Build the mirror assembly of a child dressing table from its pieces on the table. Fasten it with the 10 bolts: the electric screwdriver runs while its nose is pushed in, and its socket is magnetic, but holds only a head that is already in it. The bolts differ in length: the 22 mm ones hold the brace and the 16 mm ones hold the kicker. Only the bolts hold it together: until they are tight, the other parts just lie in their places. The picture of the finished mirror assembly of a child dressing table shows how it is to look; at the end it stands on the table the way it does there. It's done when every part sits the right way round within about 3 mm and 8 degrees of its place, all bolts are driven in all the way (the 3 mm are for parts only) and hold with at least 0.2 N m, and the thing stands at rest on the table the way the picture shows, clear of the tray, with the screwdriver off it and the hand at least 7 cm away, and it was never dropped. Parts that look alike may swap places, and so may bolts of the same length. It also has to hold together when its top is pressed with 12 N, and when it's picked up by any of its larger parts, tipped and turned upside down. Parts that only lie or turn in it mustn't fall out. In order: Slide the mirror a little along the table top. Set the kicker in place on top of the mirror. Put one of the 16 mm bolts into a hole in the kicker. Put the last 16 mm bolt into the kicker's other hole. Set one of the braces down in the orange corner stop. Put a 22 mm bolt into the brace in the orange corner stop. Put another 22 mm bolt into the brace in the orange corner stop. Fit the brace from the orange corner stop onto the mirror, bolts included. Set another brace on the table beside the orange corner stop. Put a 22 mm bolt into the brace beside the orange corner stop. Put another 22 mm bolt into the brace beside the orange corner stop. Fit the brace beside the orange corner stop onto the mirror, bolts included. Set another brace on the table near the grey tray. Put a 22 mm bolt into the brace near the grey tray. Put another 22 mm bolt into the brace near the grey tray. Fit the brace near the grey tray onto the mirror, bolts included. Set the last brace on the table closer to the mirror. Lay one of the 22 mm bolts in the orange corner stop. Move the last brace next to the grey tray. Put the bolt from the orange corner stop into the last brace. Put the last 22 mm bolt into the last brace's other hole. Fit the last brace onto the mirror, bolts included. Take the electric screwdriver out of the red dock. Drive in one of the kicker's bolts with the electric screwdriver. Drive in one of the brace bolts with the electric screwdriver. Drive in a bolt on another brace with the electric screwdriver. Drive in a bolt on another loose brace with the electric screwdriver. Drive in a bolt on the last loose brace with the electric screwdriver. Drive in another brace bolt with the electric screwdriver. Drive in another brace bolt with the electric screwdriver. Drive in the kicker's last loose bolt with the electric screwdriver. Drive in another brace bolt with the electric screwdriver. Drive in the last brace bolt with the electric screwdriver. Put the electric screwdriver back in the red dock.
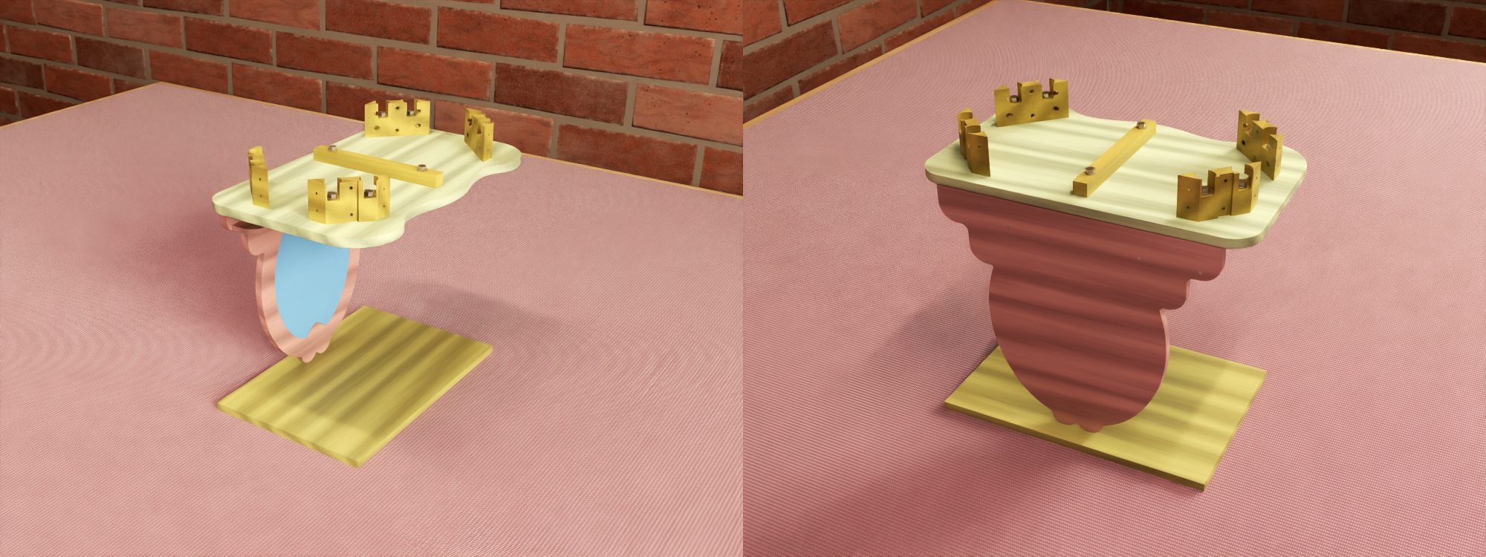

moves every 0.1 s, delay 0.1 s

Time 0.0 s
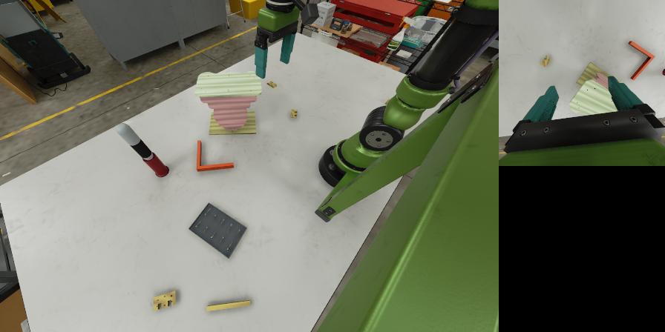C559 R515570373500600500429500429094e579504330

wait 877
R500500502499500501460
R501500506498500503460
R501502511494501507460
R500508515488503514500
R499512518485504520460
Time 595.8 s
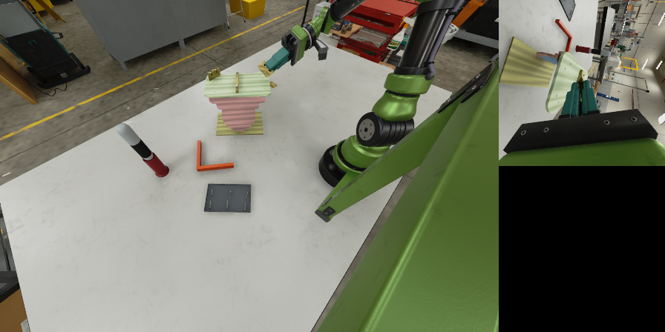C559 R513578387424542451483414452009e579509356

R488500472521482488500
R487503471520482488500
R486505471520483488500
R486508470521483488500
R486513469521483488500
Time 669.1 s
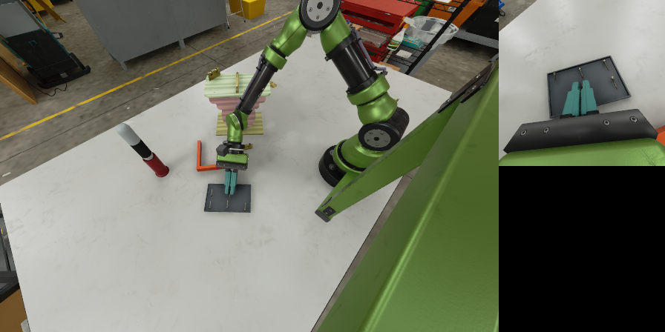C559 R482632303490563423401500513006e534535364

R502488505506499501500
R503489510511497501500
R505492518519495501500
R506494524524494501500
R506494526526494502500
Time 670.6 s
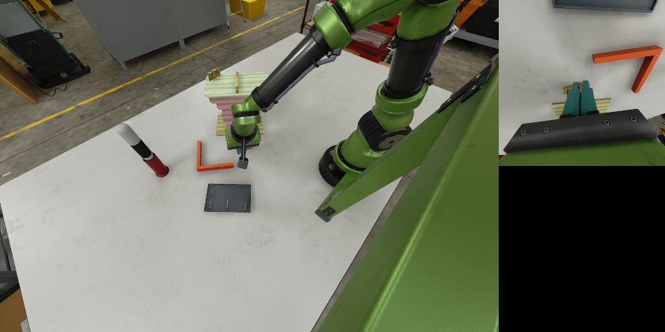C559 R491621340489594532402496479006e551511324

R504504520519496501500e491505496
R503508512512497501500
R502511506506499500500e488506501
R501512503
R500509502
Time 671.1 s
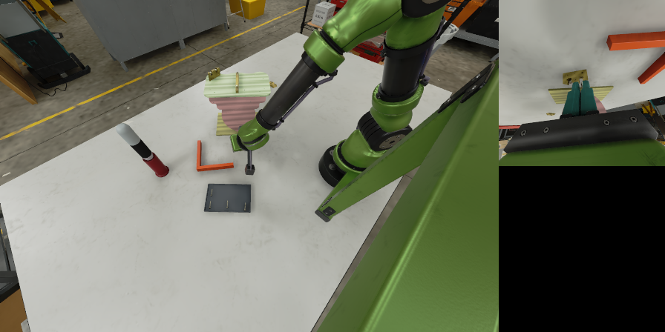C559 R493625348485583553404500473006e547513322

R500505500
hold
hold
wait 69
R500502500
R500503500
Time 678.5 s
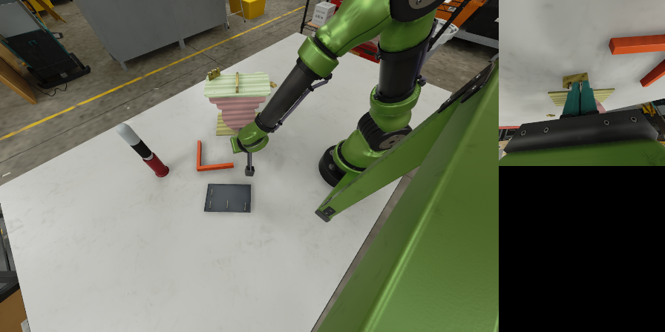C559 R493627348485583553404500473006e544514322

R500503500
R500502500
R500502500
R500502500
hold
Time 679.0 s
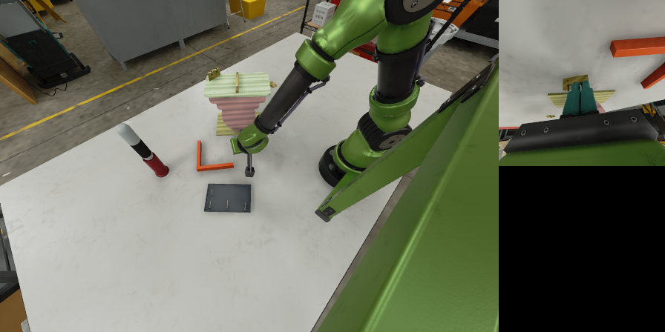C559 R493628348486583553404500473006e543515322

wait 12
R500500500500500500504
hold
hold
hold
hold
hold
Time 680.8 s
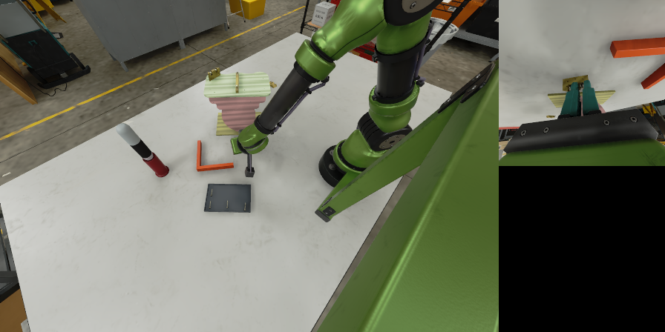C559 R493628348485583553404500473010e543515322

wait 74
R501499500500500500512
R501495499
R502492497500501501500
R502492497497507502500
R502494498495514503500
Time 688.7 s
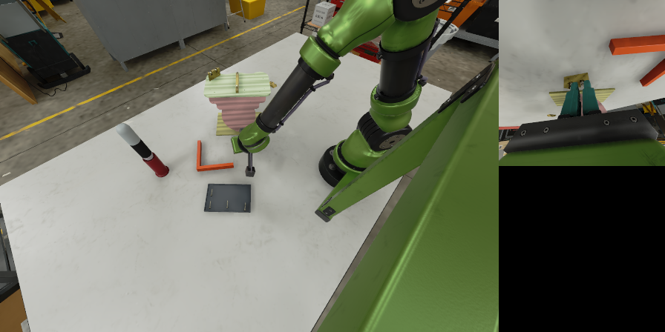C559 R493626347486583553403499475017e545514322

R501495500493521504500
R501495500491524505500
R502495501490526505500
R503495502490526505500
R502496503490526506500
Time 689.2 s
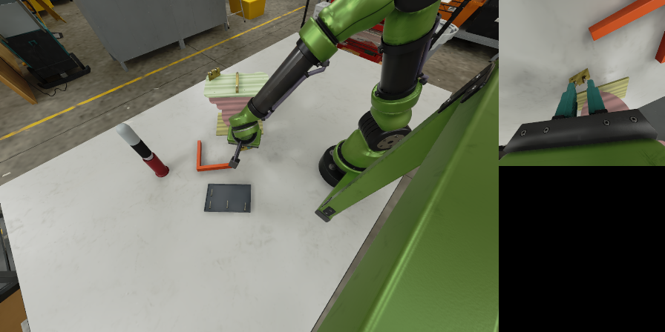C559 R494623347499590543402491517022e546513326

R502497504491526506500
R502498504491526505500
R501499504490526505500
R500499504490526506500
R500500504490525506500
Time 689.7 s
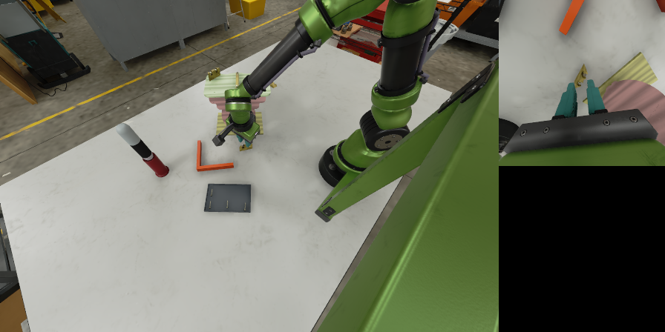C559 R495622349506597524423489563022e548512330

R500501504491525505500
R500502504491525505500
R500504503491524505500
R500505501492521505500
R500507500494515503500
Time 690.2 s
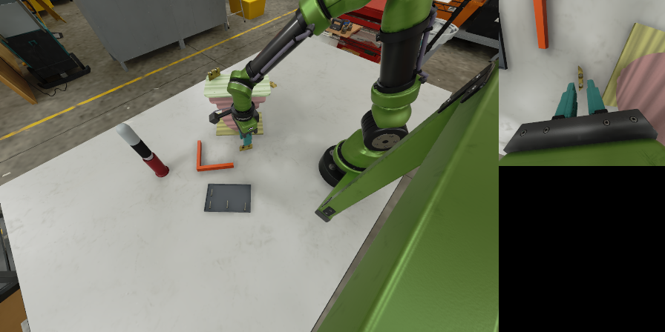C559 R495623351503600505461496592022e549512335

R499508500496510502500
R500510500
R500509500
R500506499500500500500
hold
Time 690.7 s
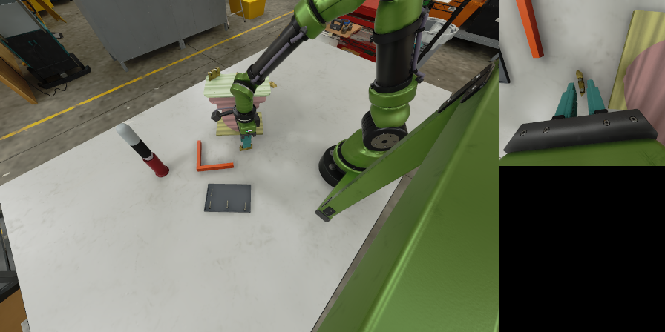C559 R495628351500600500473500596022e547514337

hold
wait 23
R500501500
R500504500
R500508500
R500509500
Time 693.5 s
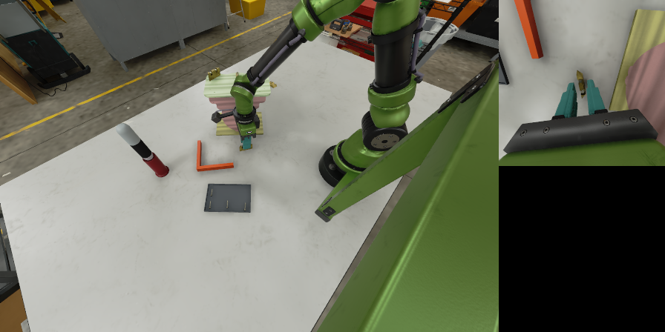C559 R495629351500600500473500596022e546514337

R500508500
hold
hold
R499500500500500500494
hold
R500500500
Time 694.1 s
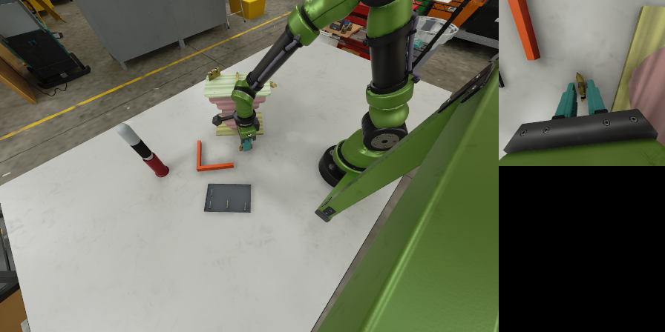C559 R495632351500600500473500596022e544515338

hold
R500500500500500500494
hold
R500500500500500500497
hold
